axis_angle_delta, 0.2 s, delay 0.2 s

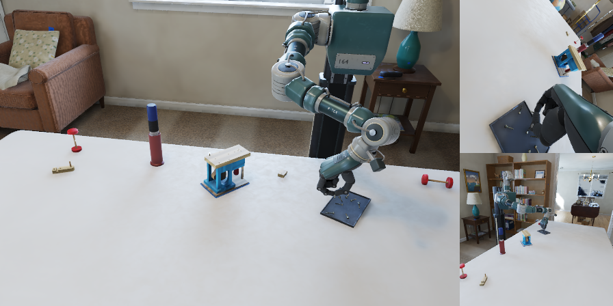R 606 -62 54, -9 14 -99, -3 -99 -14, 0, tips 18 40 106, 19 53 108, 7 43 71, -10 41 63, -21 39 57. Base. Camera 1442 -235 662, -85 -12 -51, -15 99 1

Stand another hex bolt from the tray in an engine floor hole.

position: -0.3 -6.9 2.0; rotation: -0.12 0.30 0.95 27.4; thumb: 0.0 0.1 0.0; index: 0.0 -0.1 -0.1; middle: 0.0 0.0 0.0; ring: 0.0 0.0 0.0; little: 0.0 0.0 -0.1
base: 0.0 0.0 0.0
